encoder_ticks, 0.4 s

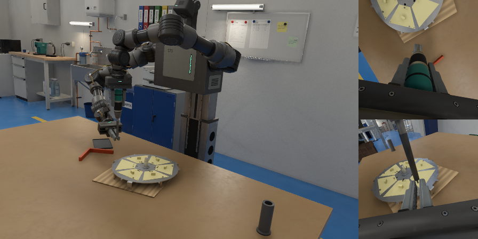R joints 51 43 -99 100 10 9 -128, 496 -63 882, 33 91 -24, 94 -34 1, 7. L joints 110 -9 -108 83 -71 22 67, 500 -51 1052, 0 0 -100, 90 -43 0, 36. Torso joints 790. Base. Camera 1362 953 1353, -77 -58 -26, -61 79 7
2627,2532,922,3181,2162,2149,591,7,3295,1949,818,2988,1236,2297,2806,36,790,0,0,2048

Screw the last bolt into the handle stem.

2709,2630,916,3307,2044,2018,665,33,3297,2011,819,3067,1241,2275,2778,0,790,0,0,2048
